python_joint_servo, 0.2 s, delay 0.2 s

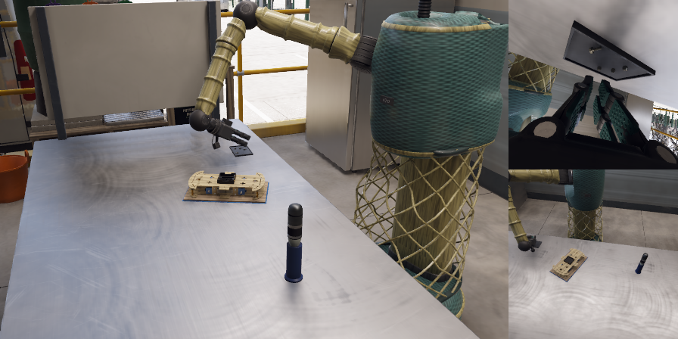R joints 120 48 13 97 -45 -93 15, 487 -506 53, -86 4 -51, -5 -100 0, 13. Torso joints 614. Base. Camera 1558 1132 750, -52 -76 -39, -82 57 -1
arm.servo_j([2.092, 0.841, 0.225, 1.694, -0.778, -1.625, 0.266])
arm.gripper.move(0.013)
torso.move(0.614)
base.move(0.000, 0.000, 0.000)

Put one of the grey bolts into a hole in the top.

arm.servo_j([2.067, 0.839, 0.228, 1.685, -0.774, -1.600, 0.271])
torso.move(0.613)
